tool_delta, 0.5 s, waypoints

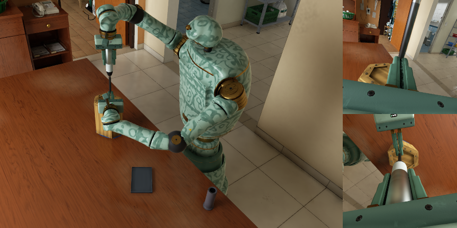R -215 689 1214, 0 100 0, -97 0 -26, 31. L -213 859 1206, -17 1 99, 99 0 17, 3. Base. Camera 1133, 6 62 78, 100 -9 0

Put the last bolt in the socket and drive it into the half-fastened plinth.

R500500503500500500469 L498500500500501500503
